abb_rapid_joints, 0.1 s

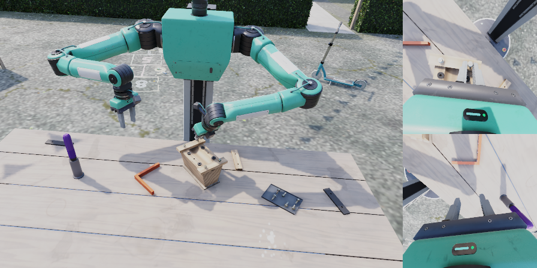R joints 70 57 -71 123 -98 97 3, 479 -253 1012, 0 1 -100, 87 -50 0, 46. L joints 75 35 -97 111 -78 67 108, 411 42 910, -40 -33 -86, -63 78 -1, 14. Torso joints 692. Base. Camera 1412 95 1659, -81 -4 -59, -7 100 4
T_ROB_R: MoveAbsJ [69.7,56.8,-71.1,122.8,-98.3,96.8,3.5], vmax, fine, tool0;
T_ROB_R: g_MoveTo 46.5;
T_ROB_L: MoveAbsJ [75.0,34.8,-97.5,110.9,-78.4,66.8,108.4], vmax, fine, tool0;
T_ROB_L: g_MoveTo 13.5;
Set_torso [692.4];
Set_base [0.0,0.0,0.0];

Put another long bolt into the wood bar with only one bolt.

T_ROB_L: MoveAbsJ [75.0,34.8,-97.5,111.1,-78.5,66.7,108.5], vmax, fine, tool0;
T_ROB_L: g_MoveTo 0.0;
